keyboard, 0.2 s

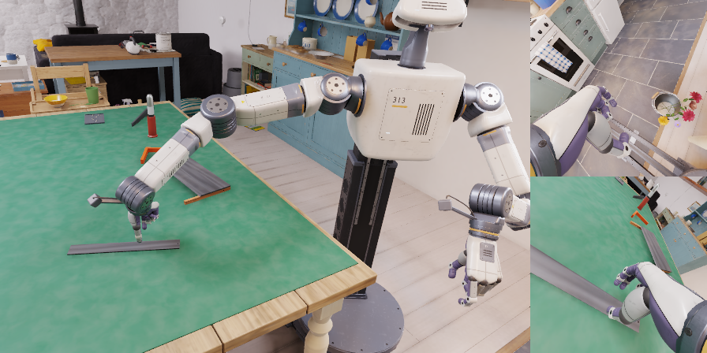R -323 682 912, -1 100 3, -18 -3 98, 43, tips 15 18 125, 23 76 125, 6 76 126, -10 40 67, -22 40 59. L 482 616 662, -14 98 17, 8 -16 98, 37, tips 15 -11 112, 15 -83 113, 6 -43 74, -10 -40 66, -22 -39 59. Base. Camera 733, 3 46 89, 100 -6 0

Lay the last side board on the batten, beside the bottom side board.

R> d1 w1 e1
